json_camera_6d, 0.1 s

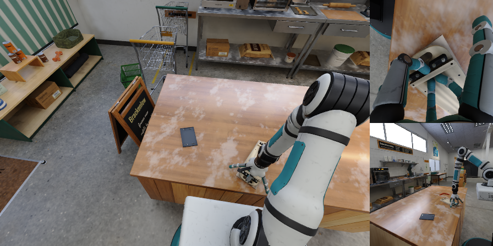R 366 288 901, 0 62 79, 64 -60 47, 18, tips 0 -18 132, 107 -35 134, 10 14 132, -10 14 132, -109 -35 133. Base. Camera 900, 0 -62 -78
{"arm": {"position": [0.366, 0.288, 0.901], "rotation": [-0.768, -0.502, 0.397, 0.640, -0.604, 0.474], "gripper": 0.018, "thumb": [0.000, -0.018, 0.132], "index": [0.107, -0.035, 0.134], "middle": [0.010, 0.014, 0.132], "ring": [-0.010, 0.014, 0.132], "little": [-0.109, -0.035, 0.133]}, "base": [0.000, 0.000, 0.000]}

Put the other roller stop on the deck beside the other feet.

{"arm": {"position": [0.366, 0.288, 0.902], "rotation": [-0.768, -0.502, 0.397, 0.640, -0.604, 0.475], "gripper": 0.022, "thumb": [0.000, -0.019, 0.133], "index": [0.112, -0.037, 0.130], "middle": [0.011, 0.015, 0.132], "ring": [-0.011, 0.015, 0.133], "little": [-0.113, -0.037, 0.129]}, "base": [0.000, 0.000, 0.000]}
